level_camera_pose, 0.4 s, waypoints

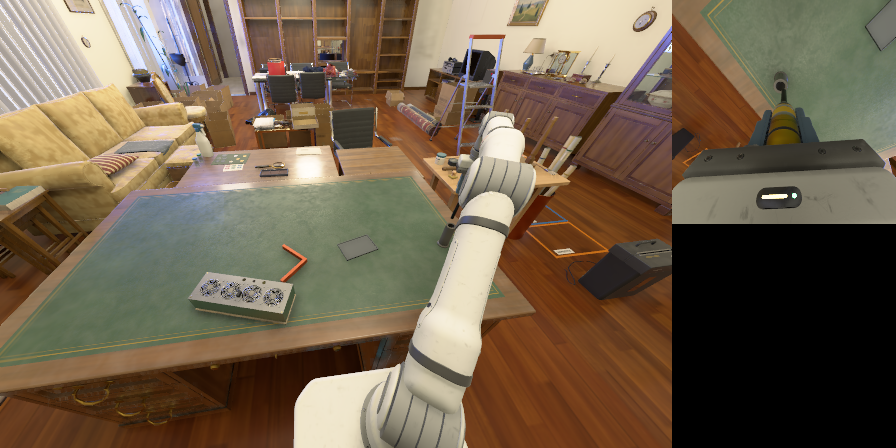R 458 440 674, -1 100 2, -94 -1 33, 33. Base. Camera 709, 0 66 75, 100 0 0
R615610419499600502406499533033 B500500500

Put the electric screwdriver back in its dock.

R617610417500600502407499536000
